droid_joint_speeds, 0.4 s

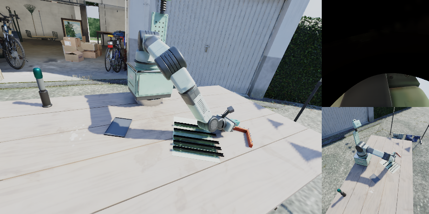R joints 11 92 39 84 67 43 17, 463 328 47, 0 98 -19, -100 0 0, 5. Camera 861 -373 451, -77 43 -47, 43 90 11

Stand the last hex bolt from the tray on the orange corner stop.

[-0.01, 0.01, 0.00, -0.01, 0.00, 0.00, 0.00, 0.79]
